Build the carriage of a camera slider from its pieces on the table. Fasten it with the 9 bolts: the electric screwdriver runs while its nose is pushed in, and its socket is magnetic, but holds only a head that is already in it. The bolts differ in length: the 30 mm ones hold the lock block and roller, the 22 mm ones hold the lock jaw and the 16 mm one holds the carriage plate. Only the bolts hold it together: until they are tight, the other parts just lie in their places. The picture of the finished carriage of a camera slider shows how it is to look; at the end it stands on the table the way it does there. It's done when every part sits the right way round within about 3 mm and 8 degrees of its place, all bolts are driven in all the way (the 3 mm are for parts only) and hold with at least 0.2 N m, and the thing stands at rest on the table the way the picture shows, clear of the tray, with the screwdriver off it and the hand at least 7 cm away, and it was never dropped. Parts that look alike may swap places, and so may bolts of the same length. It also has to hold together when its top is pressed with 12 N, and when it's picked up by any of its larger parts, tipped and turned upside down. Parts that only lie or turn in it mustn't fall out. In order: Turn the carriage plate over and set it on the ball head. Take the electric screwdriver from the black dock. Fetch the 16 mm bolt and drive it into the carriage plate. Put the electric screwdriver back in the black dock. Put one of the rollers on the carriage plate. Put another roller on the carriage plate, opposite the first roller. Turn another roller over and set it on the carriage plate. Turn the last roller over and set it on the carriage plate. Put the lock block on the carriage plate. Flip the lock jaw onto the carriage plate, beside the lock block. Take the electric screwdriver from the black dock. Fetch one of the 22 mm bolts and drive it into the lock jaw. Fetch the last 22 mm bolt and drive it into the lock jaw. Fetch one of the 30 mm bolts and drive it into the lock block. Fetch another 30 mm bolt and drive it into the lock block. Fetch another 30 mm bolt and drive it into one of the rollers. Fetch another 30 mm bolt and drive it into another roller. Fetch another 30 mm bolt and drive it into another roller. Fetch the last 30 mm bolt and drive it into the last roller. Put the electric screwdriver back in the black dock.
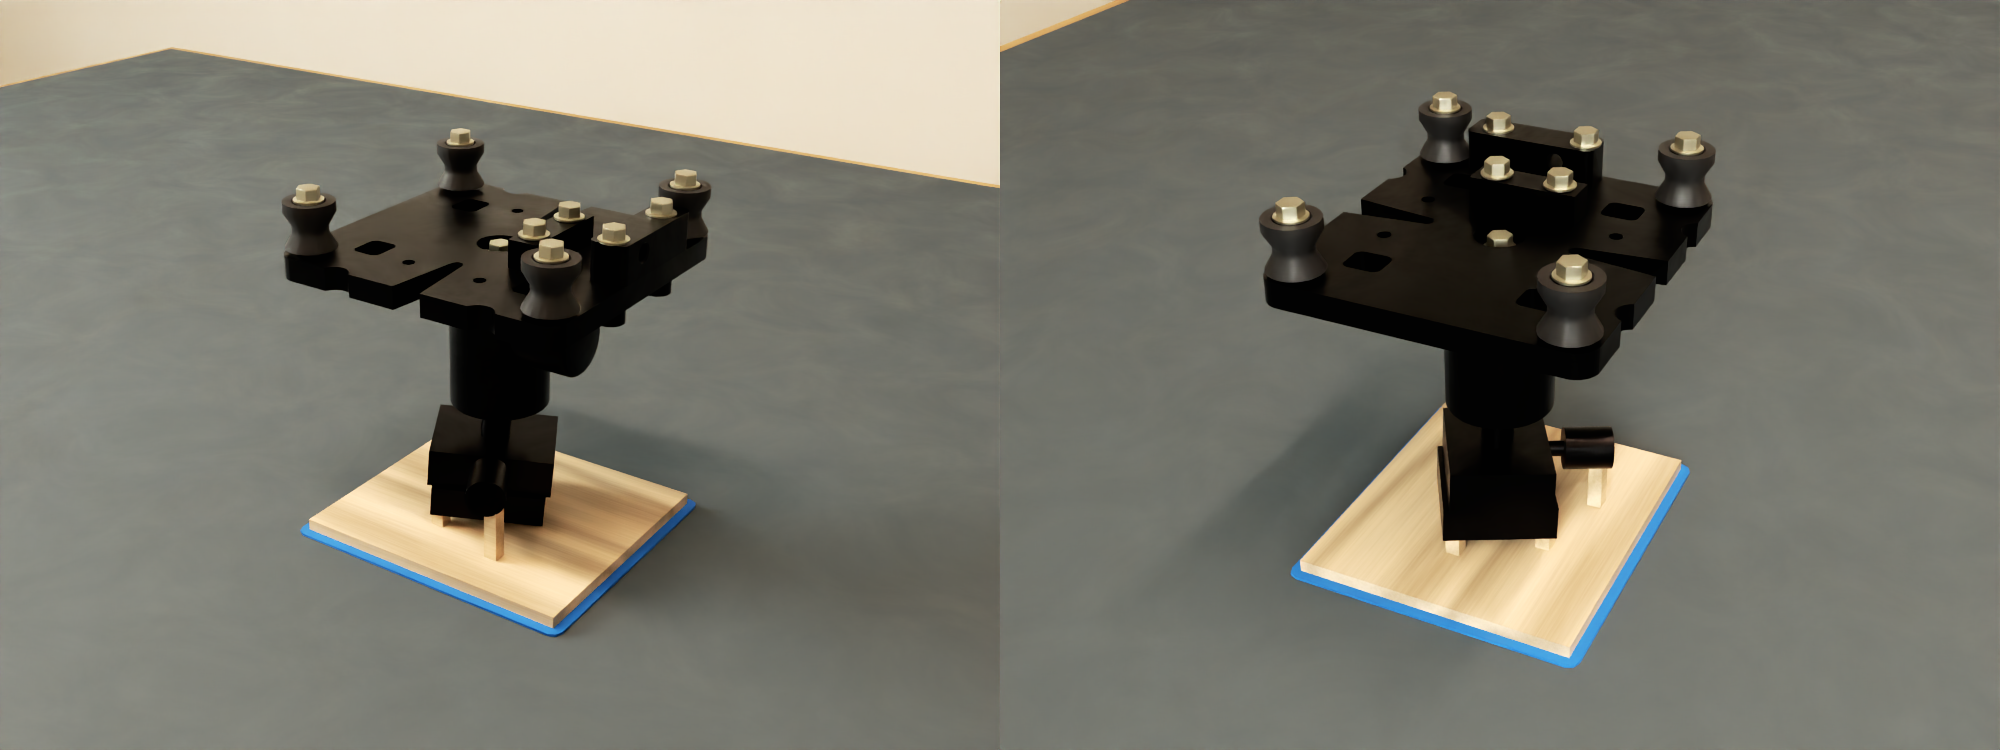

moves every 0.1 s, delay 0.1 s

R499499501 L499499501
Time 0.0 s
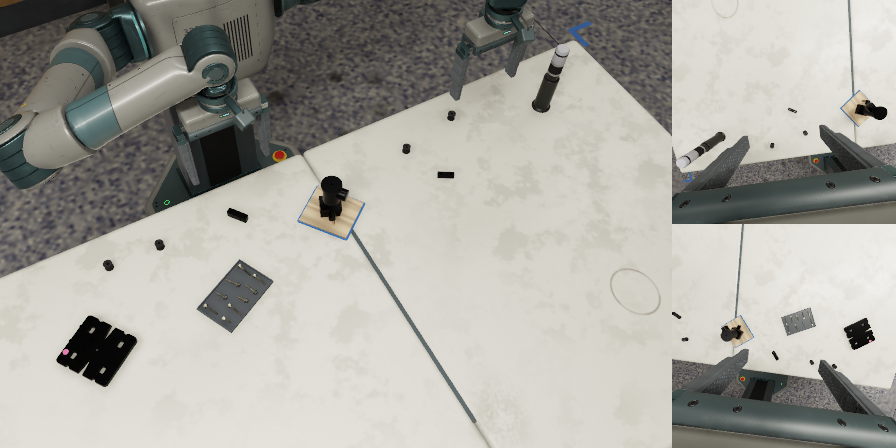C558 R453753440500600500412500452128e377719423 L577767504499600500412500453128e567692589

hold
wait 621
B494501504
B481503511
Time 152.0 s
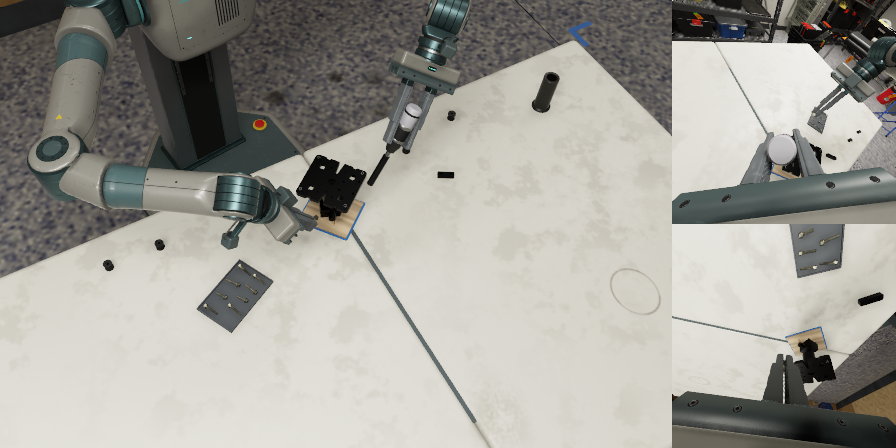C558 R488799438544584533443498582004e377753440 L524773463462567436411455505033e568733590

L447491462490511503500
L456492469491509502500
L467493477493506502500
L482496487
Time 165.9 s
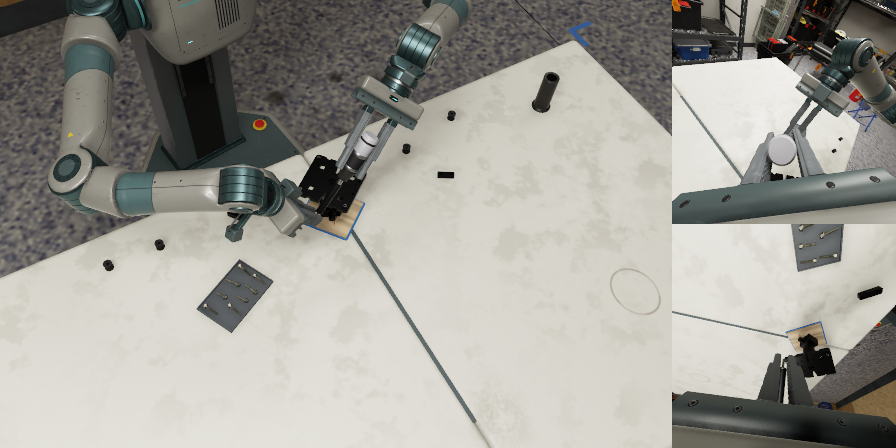C558 R490796440543584533443498582012e383764440 L506770449452558434414454522033e563760571

R496504498 L502494504500499500500
R491510495500500500504 L505490507502498499500
R478517495497496500500 L502488513507494496500
R463522498494490501506 L497489519514488492500
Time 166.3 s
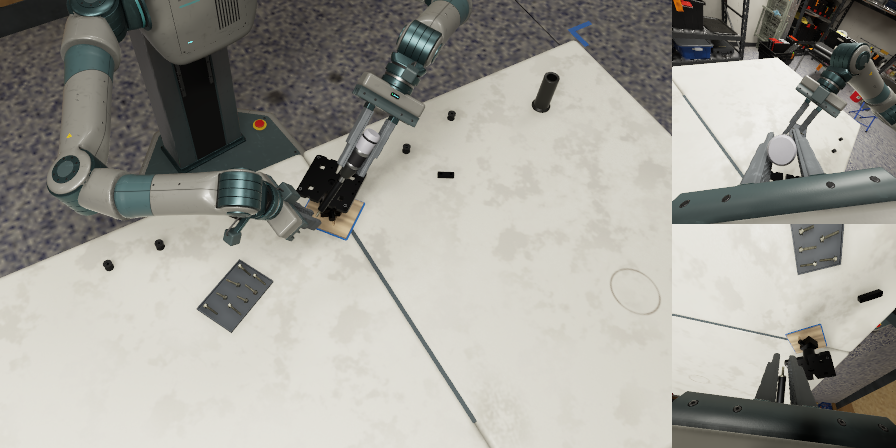C558 R488799439543584533442498581016e380766440 L508768451454560434413454519033e564757571

R448523503489483502500 L491491523520482488500
R438522508486478502507 L489491525522479486500
R434519510484476503500 L489492526523477484500
R433519512484474503503 L489492526522476484500
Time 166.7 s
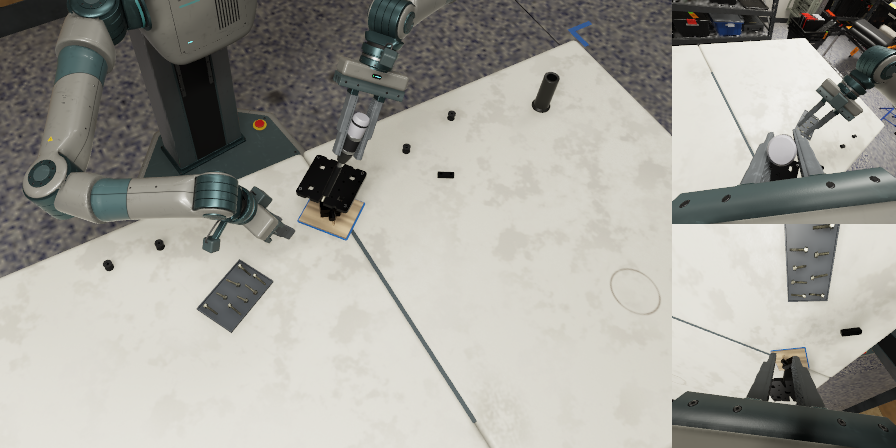C558 R468807440535589528425509566029e365769440 L505766459479580444406467488033e559738567

R434518512484474504500 L489493527521476484500
R434517512484473504503 L490494528520476483500
R434517511485473505500 L491502525517479485500
R433518511486473506500 L493513521513483488500
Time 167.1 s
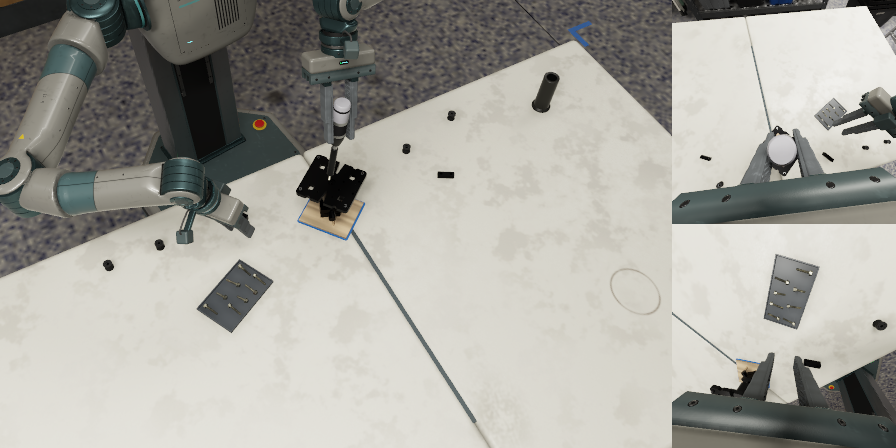C558 R446813443524595519408516537035e348769442 L501765467509592463410492457033e546720558

R433518510488472507500 L496524514508490493500
R434516510489472508500 L499528508
R435515510489472508500e458495515 L500526504
R434516511489472509504 L501521502e503510497
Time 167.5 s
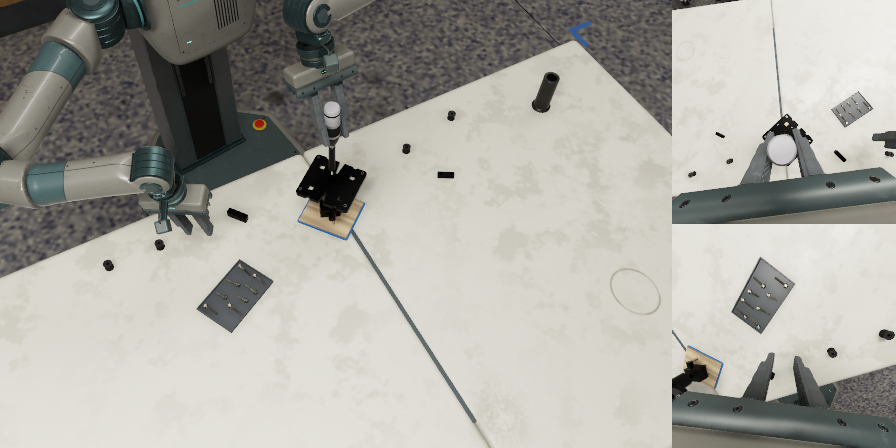C558 R420820446510599509401511499037e332769447 L500775470518594471414501449033e543720554

R435518511490473508500 L500513501
R439519512491474508497
R456521509494481506500
R476521505
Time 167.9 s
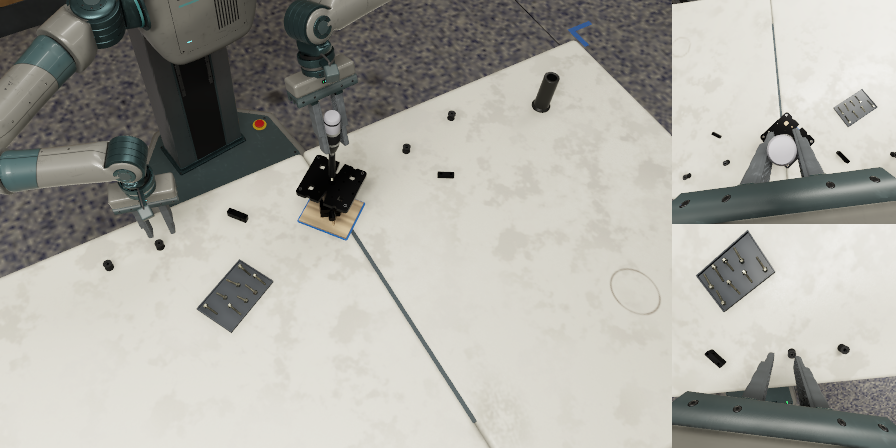C558 R401827449501600500404501471036e317768454 L500777470518594471414501449033e544722554

R493515502
R499508501
hold
hold
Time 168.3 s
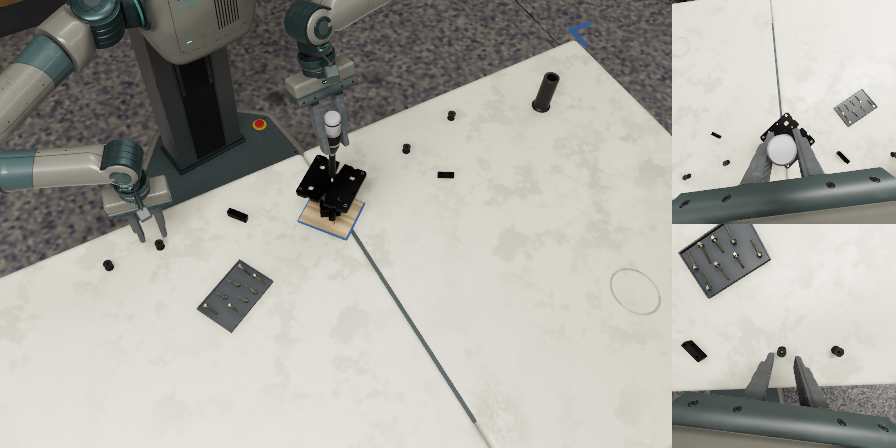C558 R400830449500600501405500469036e316769455 L500778470518594471414500449033e544722554

hold
hold
hold
hold
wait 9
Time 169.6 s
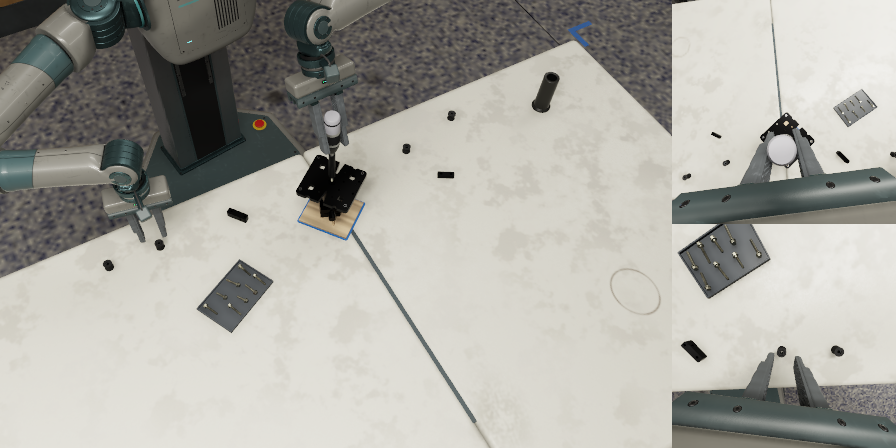C558 R400830449500600501405500470036e316769455 L500778470518594471414500449033e544722554

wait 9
L500500502
L500502502
L500504502
L500505502
L500505502
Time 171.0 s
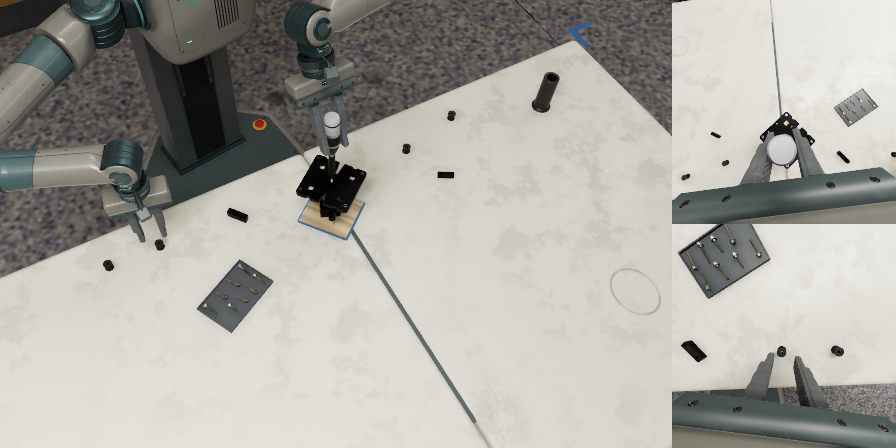C558 R400830449500600501405500470036e316769455 L500779470518594471414500449033e544723554

L500505502
L500505501
L500505501
L500505502
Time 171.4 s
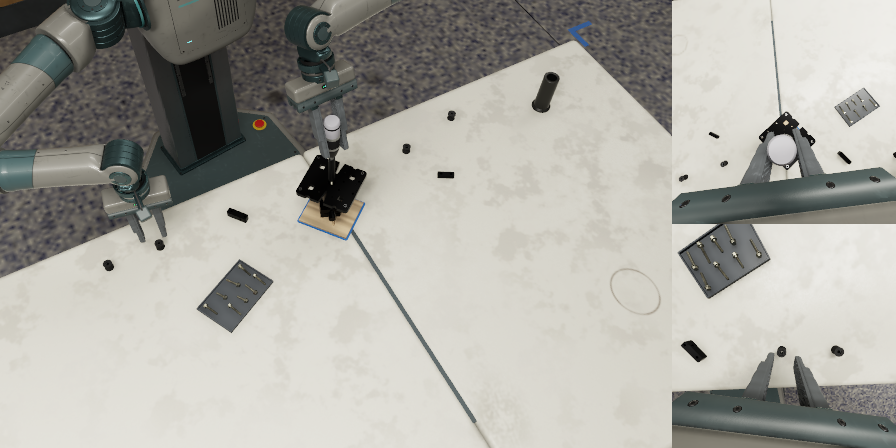C558 R400830449500600501405500470036e316769455 L500781470518594471414500449033e545724554

L500505502
L500505502
L500505502
L500506502
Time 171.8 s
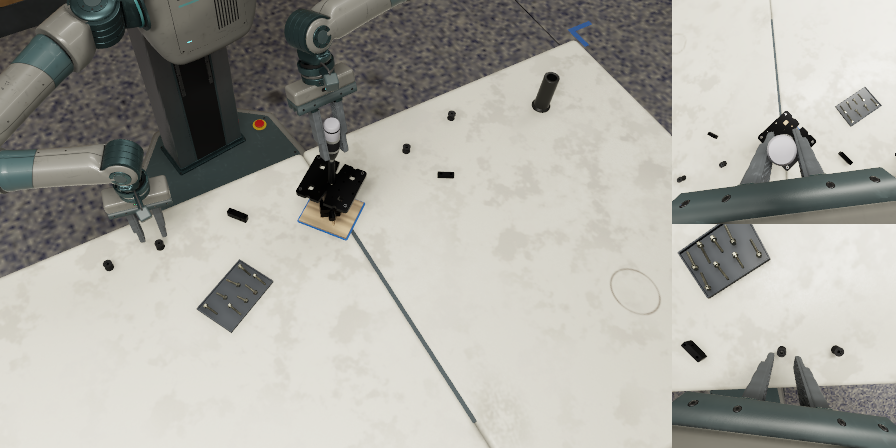C558 R400830449500600500405501470036e316769455 L500783470518594470414500449033e545725553

L500508501
hold
hold
hold
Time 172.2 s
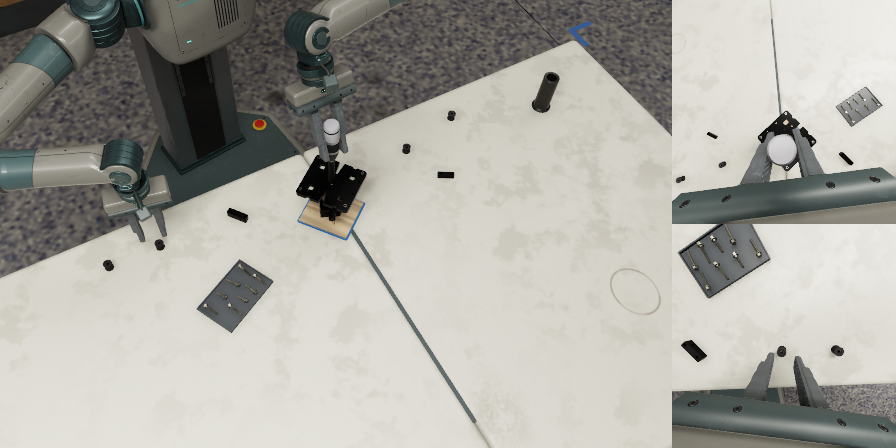C558 R400830449500600501405500470036e316769455 L500784470518594470414501449033e545725553

hold
hold
hold
hold
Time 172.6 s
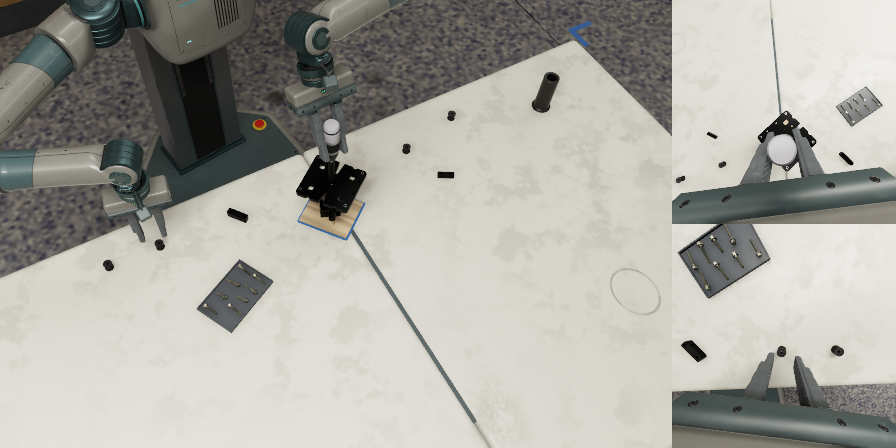C558 R400830449500600501405500470036e316769455 L500784470518594471414501449033e545725553

hold
hold
L501504501
hold
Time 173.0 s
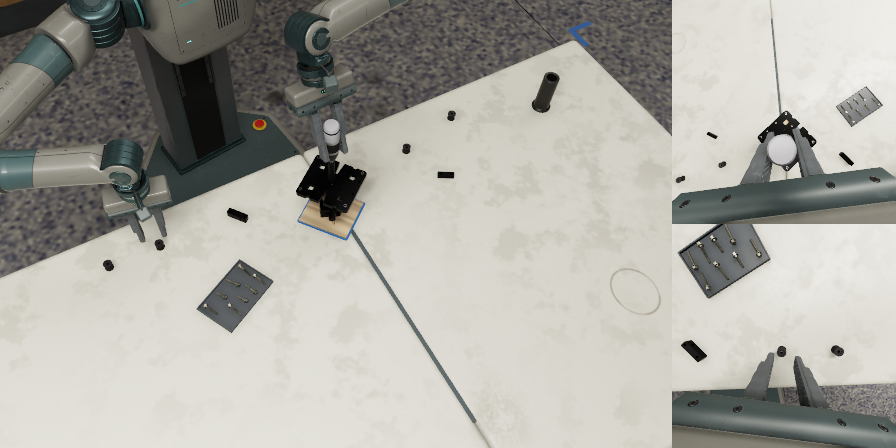C558 R400830449500600501405500470036e316769455 L500784470518594471414501449033e545725553

hold
hold
hold
hold
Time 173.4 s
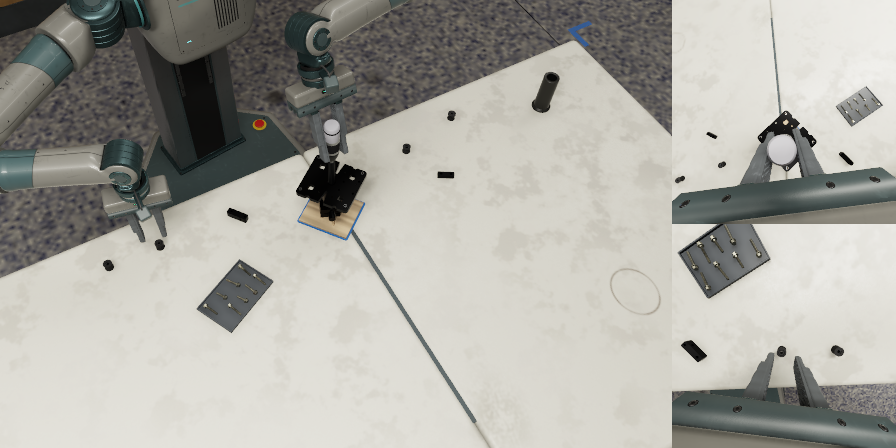C558 R400830449500600501405501470036e316769455 L500784470518594471414500449033e545726553

L500504502
hold
hold
hold
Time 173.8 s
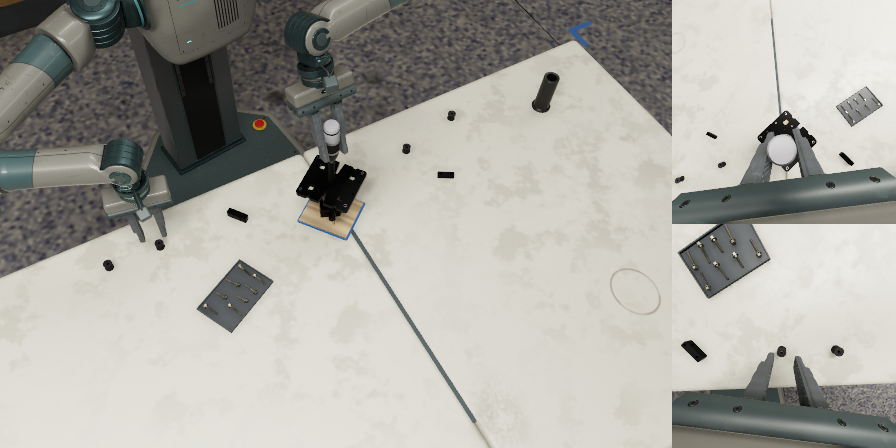C558 R400830449500600501405501470036e316769455 L500785470518594470414500449033e545726553

hold
hold
hold
L500504501
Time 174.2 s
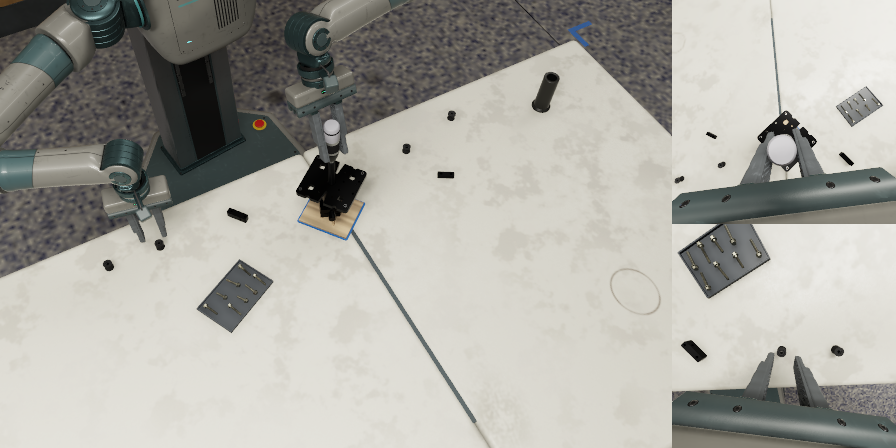C558 R400830449500600501405501470036e316769455 L500785470518594470414500449033e545726553

hold
hold
hold
hold
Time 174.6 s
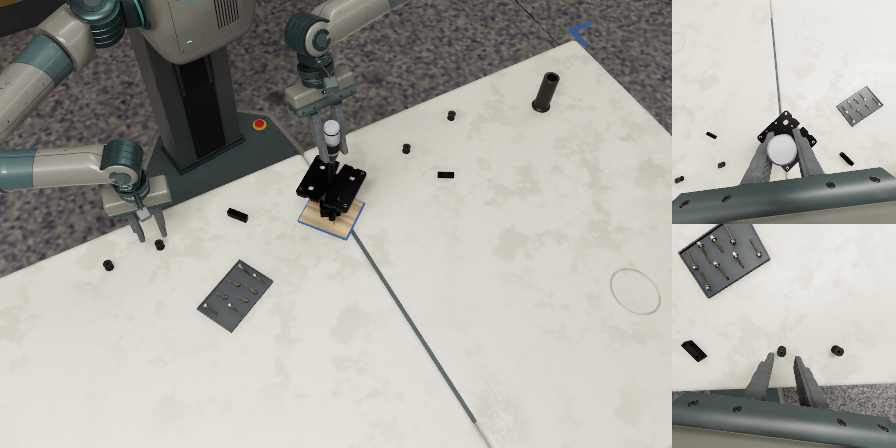C558 R400830449500600501405501470036e316769455 L500785470518594471414501449033e545726553

hold
hold
hold
hold
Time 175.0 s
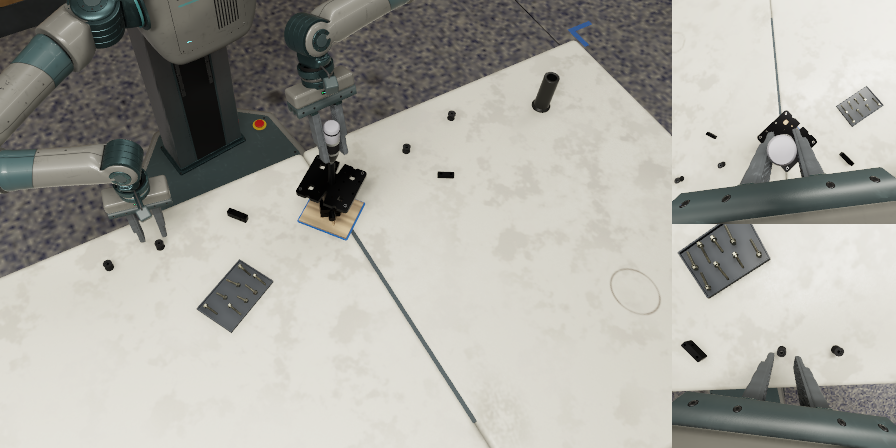C558 R400830449500600501405500470036e316769455 L500785470518594471414500448033e545726553

hold
Le505537489
L500503501
hold
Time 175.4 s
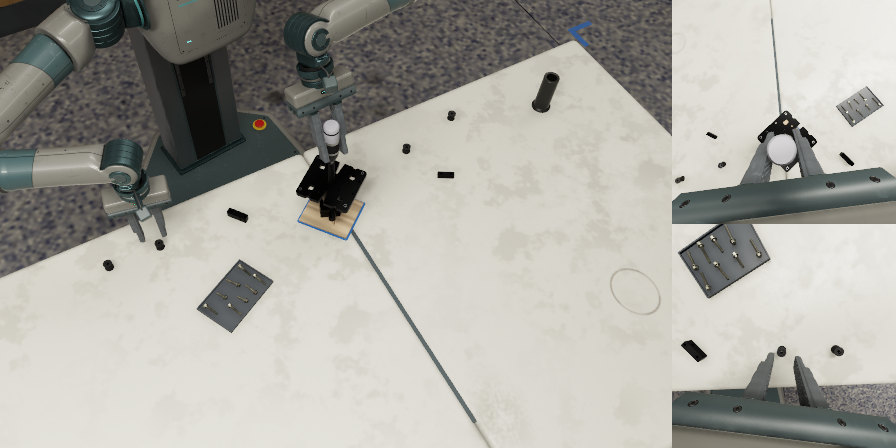C558 R400830449500600501405500470036e316769455 L500785470519594471414501449033e546733551

L501503501
hold
hold
hold
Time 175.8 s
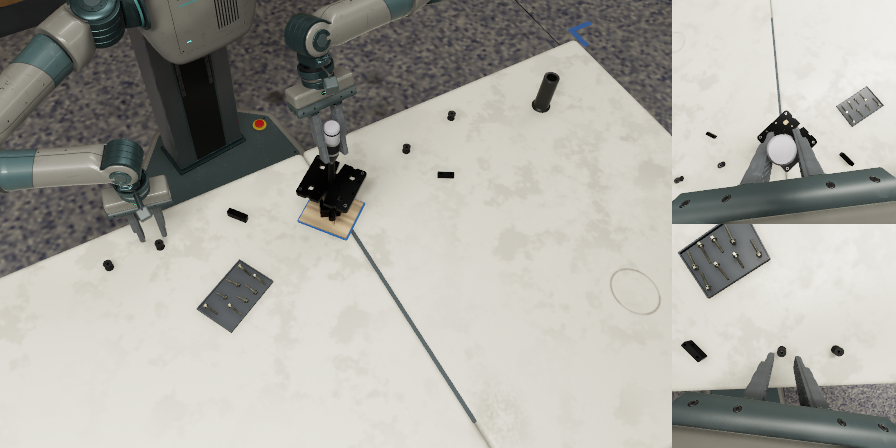C558 R400830449500600501405500470036e316769455 L500785470518594471414501449033e547734551

hold
L500504501
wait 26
L500499502
L501492502
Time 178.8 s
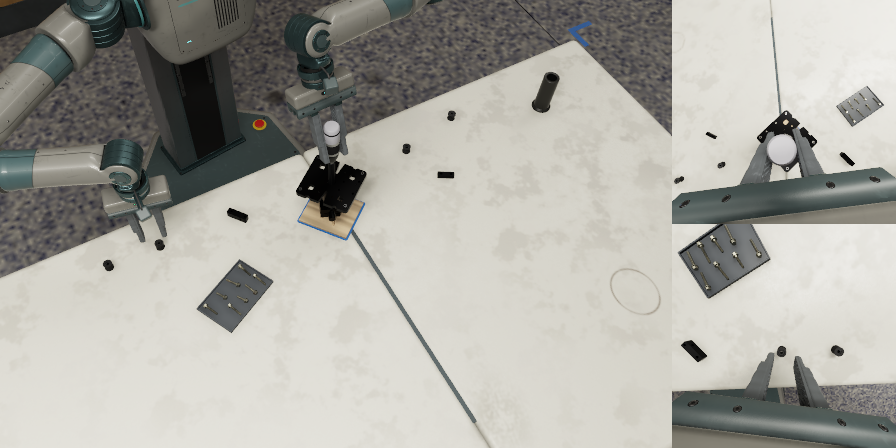C558 R400830449500600501405500470036e316769455 L500785470518594471414501449033e547735551

L501483501
L500476501
L502467503500499500500
L504466507
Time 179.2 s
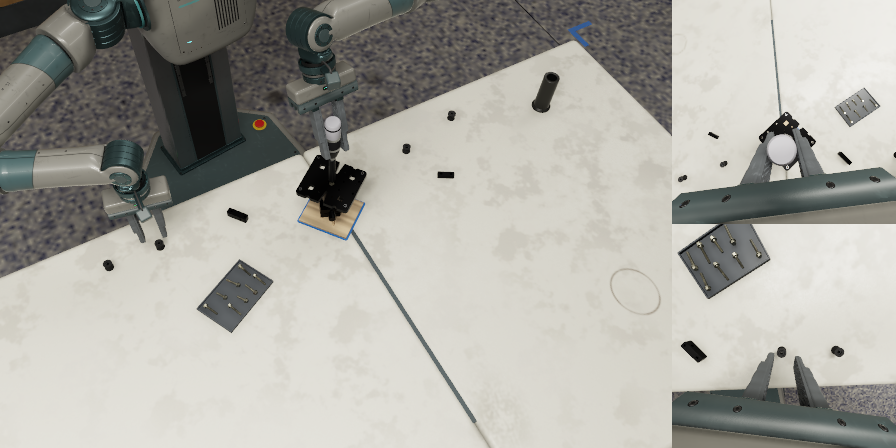C558 R400830449500600501405500470036e316769455 L500779470518594471414500449033e546731551

L518472514500498500500
L535484523500496500500
L550494531500495500500
L556499534500495500500
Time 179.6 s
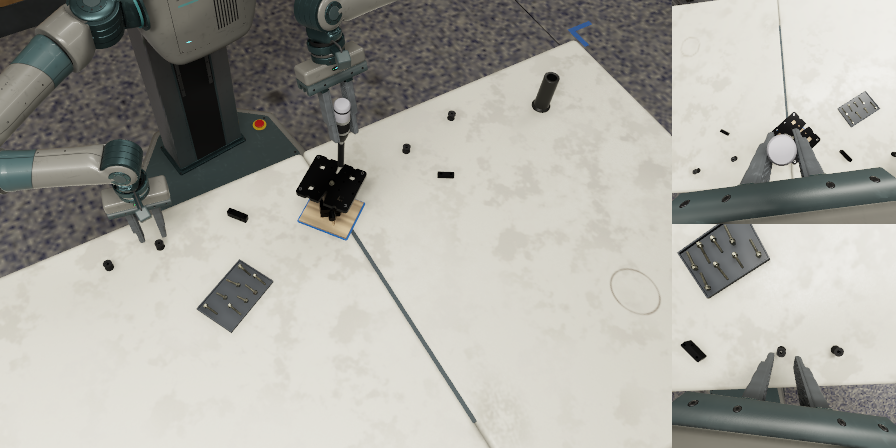C558 R400830449500600501405501470036e316769455 L510772476519594472416500446033e551728559

L557500535500495500500
L555500535500494500500
L556501536500494500500
L556501537500494500500
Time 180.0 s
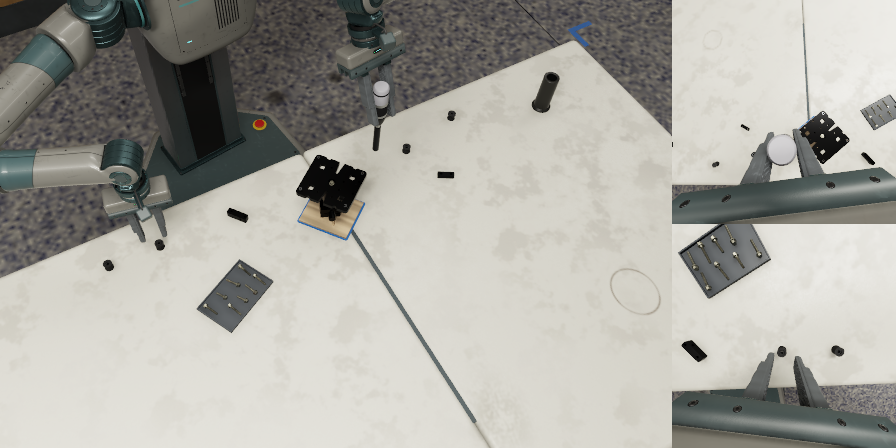C558 R400830449500600501405501470036e316769455 L531773490520594473420500440033e561732575

L557502537500494499500e522510548
L557502537500494499500
L557501535500494500500
L557501534500494500500
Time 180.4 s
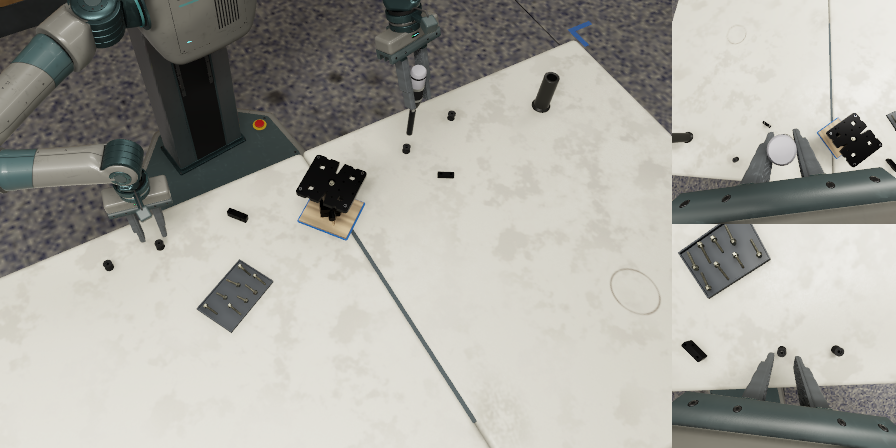C558 R400830449500600501405501470036e316769455 L548774500522594474424500435033e568735592

L556501533500494500500
L555501533501494499500
L554501534500494500500e507508538
L554501535500495500500
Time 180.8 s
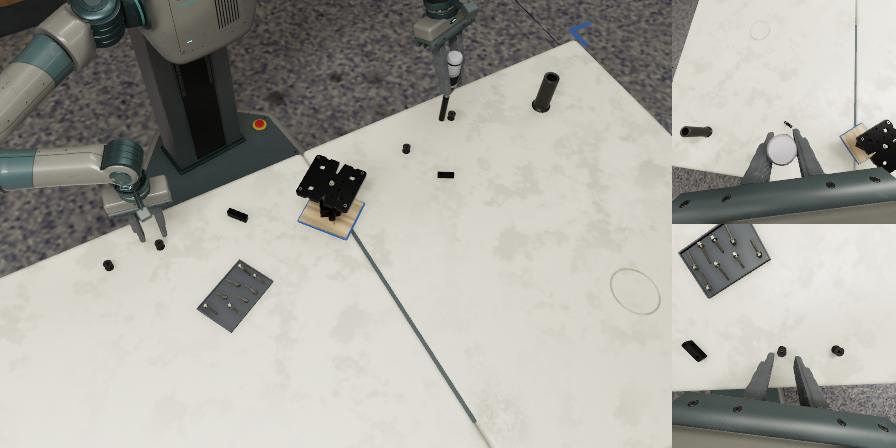C558 R400830449500600501405500470036e316769455 L570775513524594476429500429033e572739606

L555502536500495500500
L556502537500494499500
L557503536500494499500
L557504535500494499500
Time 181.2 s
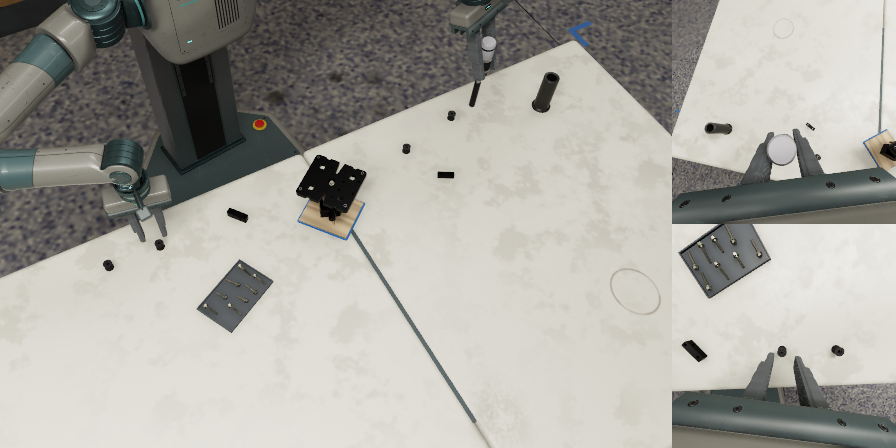C558 R400830449500600501405500470036e316769455 L587776524525594477433500426033e573743619

L557504535500494500500
L556505535500494500500e500506523
L557503535500494499500
L557502535500494499500
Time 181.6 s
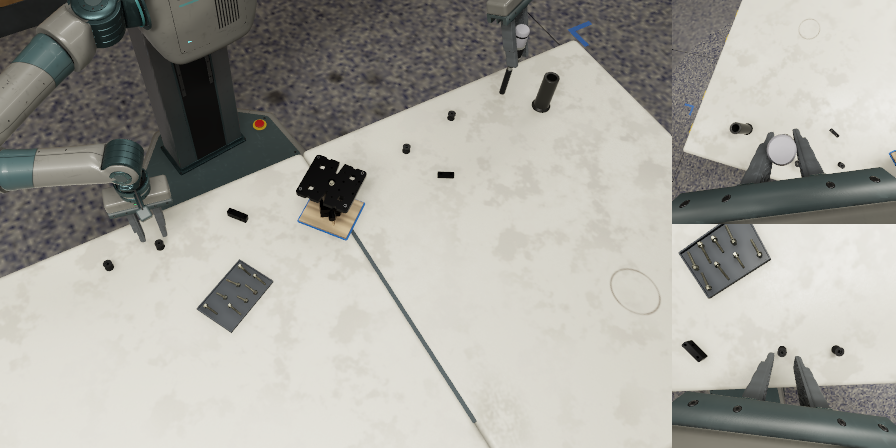C558 R400830449500600500405500470036e316769455 L607778536526594479438499421033e573745628

L557501535500494499500
L556501535500494499500
L555500535500495499500
L554499535500495499500
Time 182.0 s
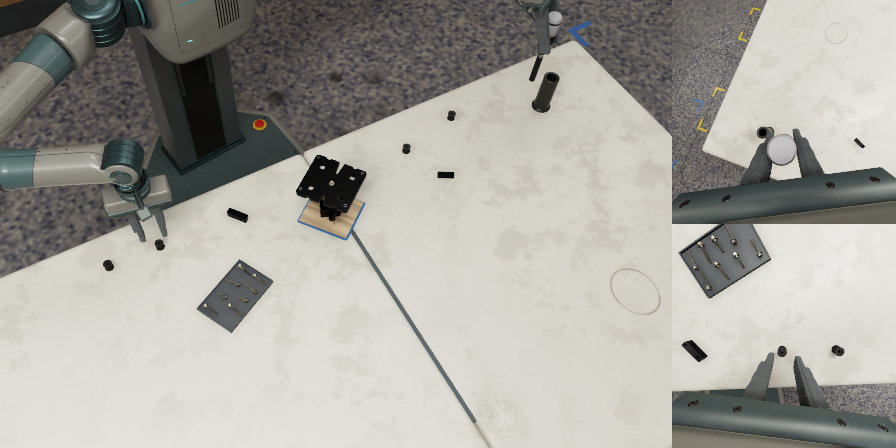C558 R400830449500600500405500470036e316769455 L629779549527594481444499417033e573747632

L543502529500496499500
L528508519500497499500
L513510509
hold
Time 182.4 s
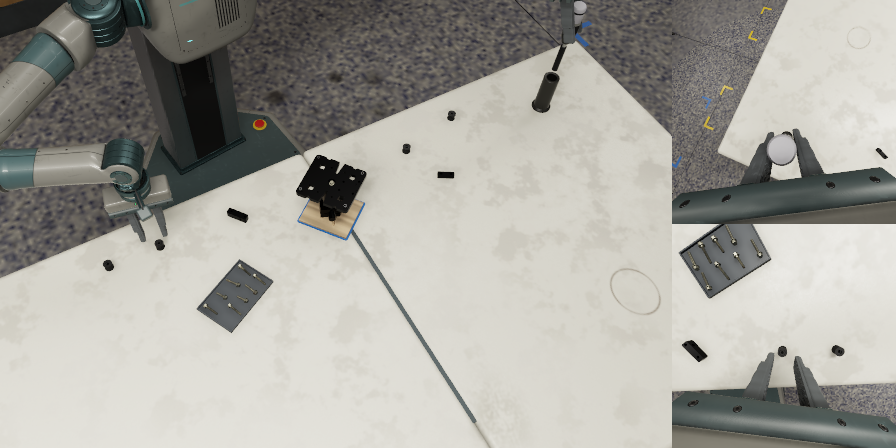C558 R401830449500600500405500470036e316769455 L638782556528594482447500415033e573748633

hold
hold
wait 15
L498500500
L497504500
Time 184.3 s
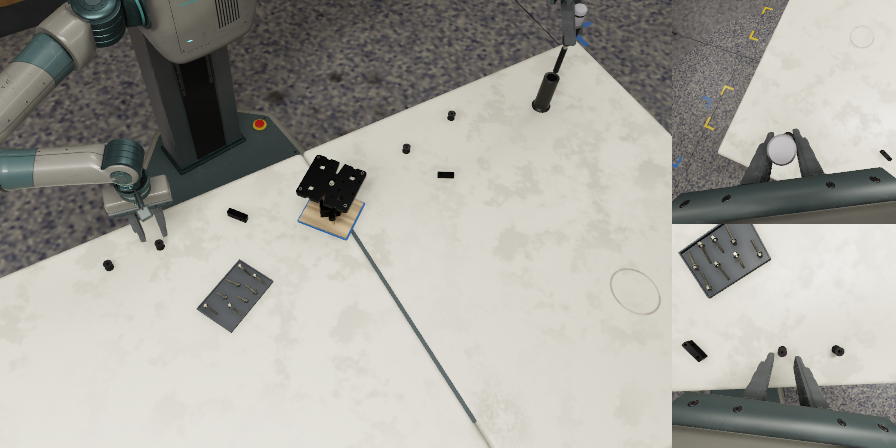C558 R400830449500600500405500470036e316769455 L639783556529594482447500415033e573748634

L496512499
L496523500
L496533500
L497540500e500512507
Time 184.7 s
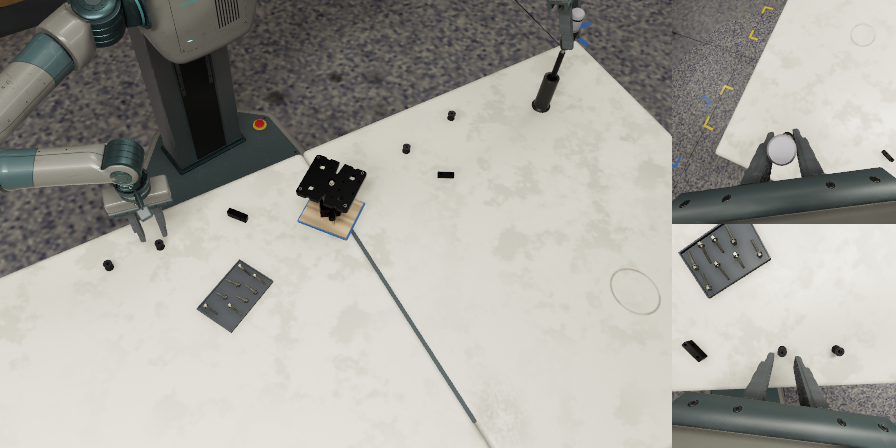C558 R400830449500600500405500470036e316769455 L638788555529594482447500415033e573751636

L498543500
L498544500
L498540501
L498532501
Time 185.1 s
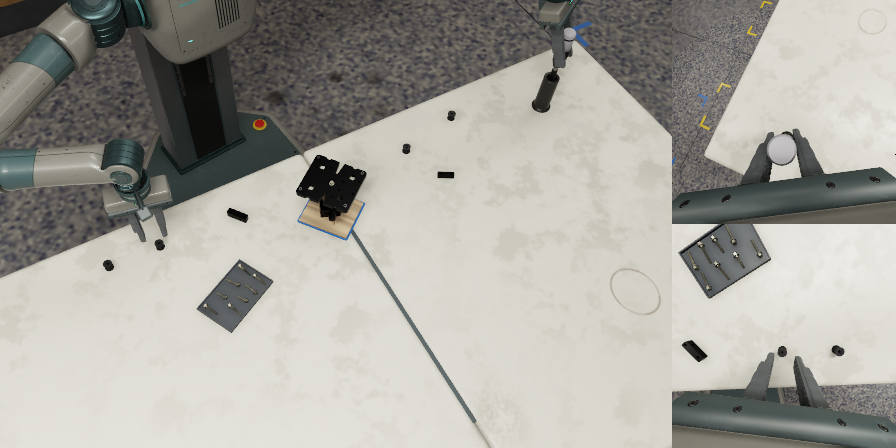C558 R400830449500600500405500470036e316769455 L638804555529594482447500415033e572756638

L498522501
L499514501
L499508501
hold
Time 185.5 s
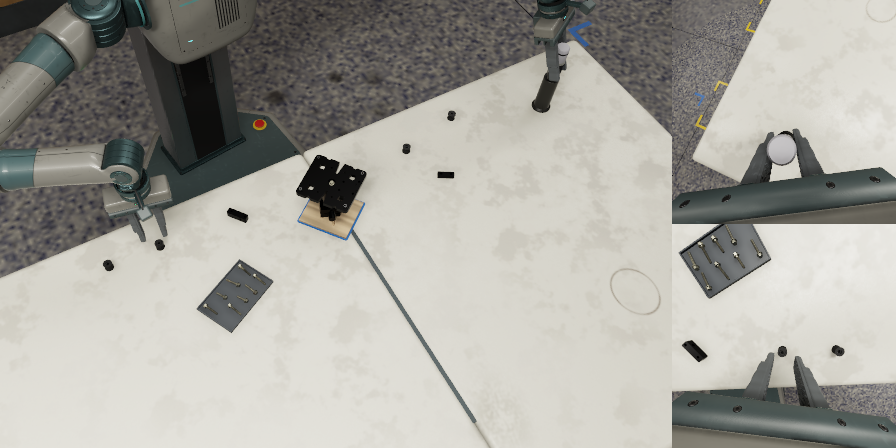C558 R401830449500600500405500470036e316769455 L638812555529594482447500415033e572758640

hold
hold
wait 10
L497500500500500500500
hold
